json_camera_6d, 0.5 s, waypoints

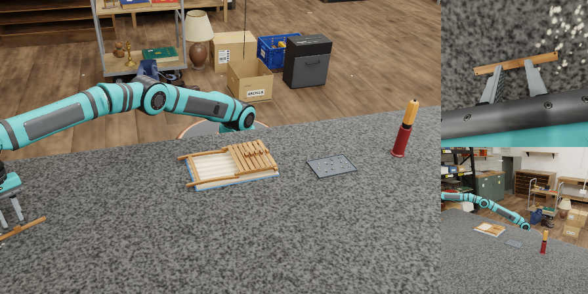R -578 200 1099, 16 90 41, -76 38 -53, 32. Base. Camera 855, 0 -81 -58
{"arm": {"position": [-0.578, 0.200, 1.099], "rotation": [0.629, 0.225, -0.744, -0.761, 0.378, -0.528], "gripper": 0.032}, "base": [0.000, 0.000, 0.000]}

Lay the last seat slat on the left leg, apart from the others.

{"arm": {"position": [-0.575, 0.222, 1.116], "rotation": [0.618, 0.225, -0.753, -0.769, 0.368, -0.522], "gripper": 0.032}, "base": [0.000, 0.000, 0.000]}
